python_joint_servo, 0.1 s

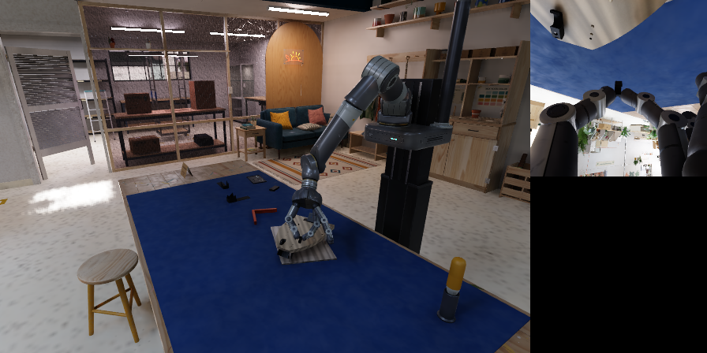R joints -30 67 -31 103 111 54 117, 700 150 140, 48 41 -78, -69 72 -5, 6, tips 0 -16 176, 30 105 171, 0 12 177, -30 105 171. Torso joints 936. Base. Camera 1268 894 690, -46 -82 -33, -87 50 -2
arm.servo_j([-0.523, 1.164, -0.539, 1.793, 1.940, 0.949, 2.038])
arm.gripper.move(0.006)
arm.move_thumb(0.000, -0.016, 0.176)
arm.move_index(0.030, 0.105, 0.171)
arm.move_middle(0.000, 0.012, 0.177)
arm.move_ring(-0.030, 0.105, 0.171)
torso.move(0.936)
base.move(0.000, 0.000, 0.000)

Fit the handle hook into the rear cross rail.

arm.servo_j([-0.497, 1.174, -0.532, 1.806, 2.001, 0.908, 2.128])
arm.gripper.move(0.000)
arm.move_thumb(0.000, -0.014, 0.175)
arm.move_middle(0.000, 0.009, 0.175)
arm.move_ring(-0.030, 0.104, 0.172)
